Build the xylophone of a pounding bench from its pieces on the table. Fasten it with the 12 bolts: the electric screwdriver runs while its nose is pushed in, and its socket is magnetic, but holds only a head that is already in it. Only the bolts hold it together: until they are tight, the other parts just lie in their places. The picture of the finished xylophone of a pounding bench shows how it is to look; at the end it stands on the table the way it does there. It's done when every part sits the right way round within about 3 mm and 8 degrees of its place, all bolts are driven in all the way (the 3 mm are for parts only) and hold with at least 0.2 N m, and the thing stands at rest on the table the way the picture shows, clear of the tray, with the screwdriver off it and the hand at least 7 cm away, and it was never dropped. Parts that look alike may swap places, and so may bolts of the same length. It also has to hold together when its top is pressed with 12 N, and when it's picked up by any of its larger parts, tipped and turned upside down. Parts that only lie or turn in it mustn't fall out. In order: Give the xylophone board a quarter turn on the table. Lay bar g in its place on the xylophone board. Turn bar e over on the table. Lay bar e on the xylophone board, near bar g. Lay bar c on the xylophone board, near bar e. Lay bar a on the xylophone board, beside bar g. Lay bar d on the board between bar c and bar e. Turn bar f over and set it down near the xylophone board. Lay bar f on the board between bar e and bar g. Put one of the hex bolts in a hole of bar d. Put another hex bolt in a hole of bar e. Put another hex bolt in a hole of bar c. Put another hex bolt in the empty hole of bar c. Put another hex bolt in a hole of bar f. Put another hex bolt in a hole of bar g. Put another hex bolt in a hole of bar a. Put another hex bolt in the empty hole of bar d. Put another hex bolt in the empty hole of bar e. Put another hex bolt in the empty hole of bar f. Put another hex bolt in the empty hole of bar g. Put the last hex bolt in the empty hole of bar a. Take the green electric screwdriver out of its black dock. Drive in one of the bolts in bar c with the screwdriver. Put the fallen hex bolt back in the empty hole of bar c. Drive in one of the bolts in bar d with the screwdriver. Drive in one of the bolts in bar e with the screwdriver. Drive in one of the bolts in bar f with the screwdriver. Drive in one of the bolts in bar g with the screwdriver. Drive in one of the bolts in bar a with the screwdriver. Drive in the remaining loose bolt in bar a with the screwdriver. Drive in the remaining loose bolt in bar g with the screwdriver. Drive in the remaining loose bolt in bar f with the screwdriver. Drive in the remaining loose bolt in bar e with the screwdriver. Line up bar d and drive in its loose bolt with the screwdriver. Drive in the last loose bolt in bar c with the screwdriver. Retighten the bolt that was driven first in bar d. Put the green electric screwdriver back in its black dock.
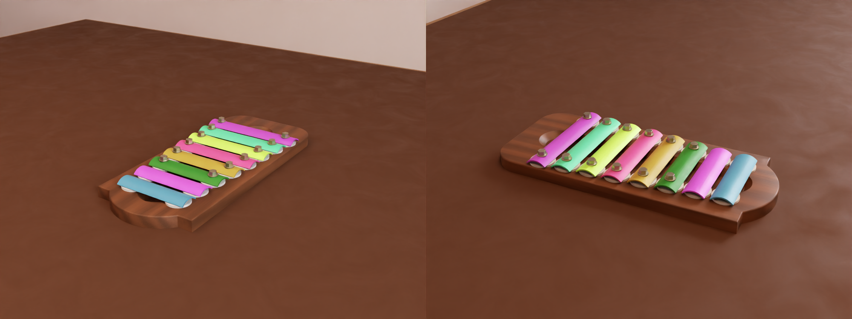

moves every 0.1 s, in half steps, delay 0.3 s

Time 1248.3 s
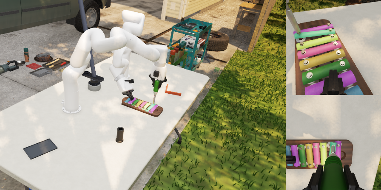C529 R549706654503600504591499458035e450621616 L509741659558556442429499429000e489614740

R500500500
hold
hold
R500500500
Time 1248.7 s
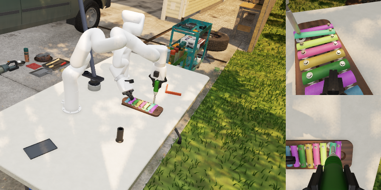C529 R549707654503600504591499458035e450621616 L509741659558556442429499429000e489614740

hold
hold
R500502500
hold
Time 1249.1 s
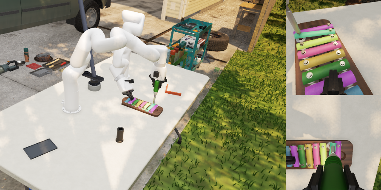C529 R549707654503600504591499458035e450621616 L509741659558556442429499429000e489614740

hold
hold
hold
hold
